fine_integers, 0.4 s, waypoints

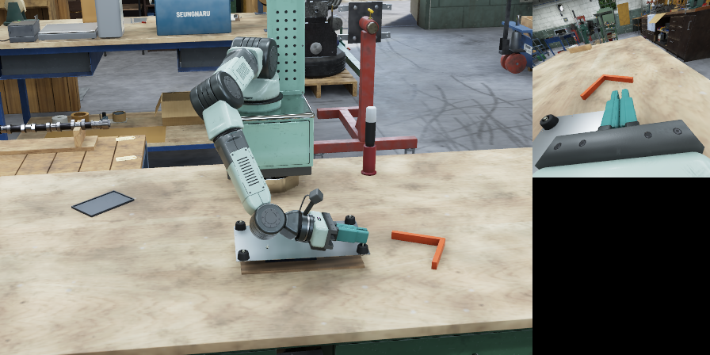R 552 163 83, 0 98 -22, 100 0 1, 5. Camera 2013 -197 838, -92 9 -38, 10 99 -2
55190,16270,8283,-13657,-13770,-11025,521

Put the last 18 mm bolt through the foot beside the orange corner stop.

55209,16256,7577,-13654,-13768,-11022,530
